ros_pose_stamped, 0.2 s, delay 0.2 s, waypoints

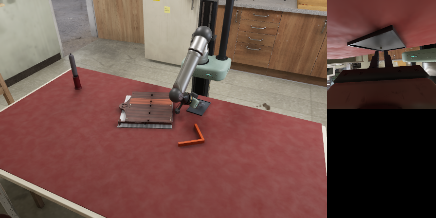R 494 165 788, -70 45 -56, -54 -84 0, 14. Base. Camera 1688 443 1616, -75 -32 -58, -40 92 0
pose: {position: {x: 0.4941, y: 0.1646, z: 0.7884}, orientation: {x: -0.847, y: 0.250, z: 0.450, w: 0.131}}
gripper: {position: 0.0142}
base: {forward: 0.0000, left: 0.0000, turn_left: 0.000}

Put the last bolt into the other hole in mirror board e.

pose: {position: {x: 0.4947, y: 0.1643, z: 0.7845}, orientation: {x: -0.845, y: 0.257, z: 0.449, w: 0.134}}
base: {forward: -0.0001, left: -0.0003, turn_left: 0.000}
